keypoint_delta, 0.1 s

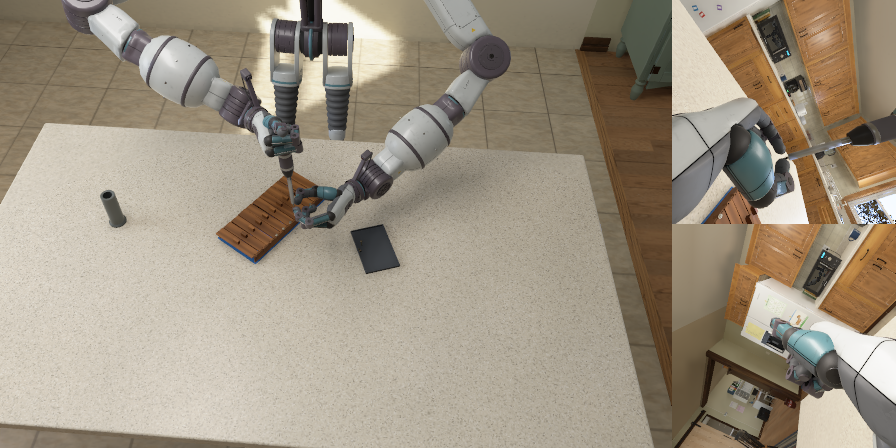R -39 960 1029, 97 -12 -22, -22 -1 -97, 0, tips 85 117 98, 32 44 79, 7 43 72. L -100 1193 1030, -99 -13 -7, -5 -9 99, 1, tips 24 -43 133, 27 -74 136, 9 -54 92. Base. Camera 1376, 1 77 63, 100 -1 0

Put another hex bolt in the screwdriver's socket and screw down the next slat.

R497496500501502500501502500t498501500i500502496m500504497 L500500500t500500500i500500500m500500501 B500500500
